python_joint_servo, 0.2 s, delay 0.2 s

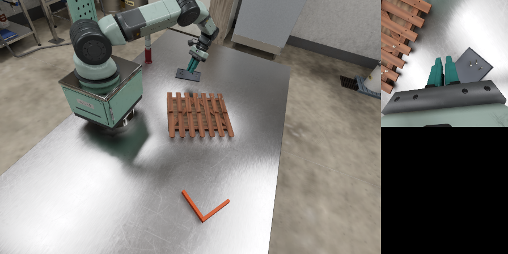R joints -50 72 28 64 -26 80 14, 227 422 87, -21 -45 -87, -90 43 0, 10. Camera 527 -560 773, -16 64 -75, 92 37 12
arm.servo_j([-0.865, 1.262, 0.496, 1.125, -0.462, 1.394, 0.252])
arm.gripper.move(0.010)

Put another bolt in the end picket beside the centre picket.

arm.servo_j([-0.850, 1.180, 0.486, 1.279, -0.394, 1.139, 0.498])
